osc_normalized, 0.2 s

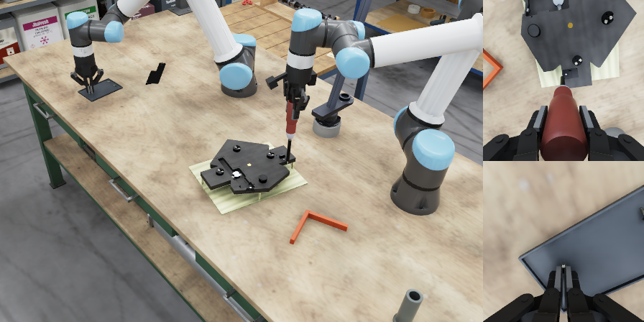R 553 -754 28, 1 2 -100, -91 42 0, 2. L 288 67 250, 6 2 -100, -37 -93 -4, 36. Camera 1241 849 1063, -53 -55 -64, -74 67 4

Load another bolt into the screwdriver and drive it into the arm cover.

[0.000, 0.000, 0.000, 0.000, 0.000, 0.000, 1.00, 0.007, 0.000, 0.013, 0.000, 0.000, 0.000, 0.38]
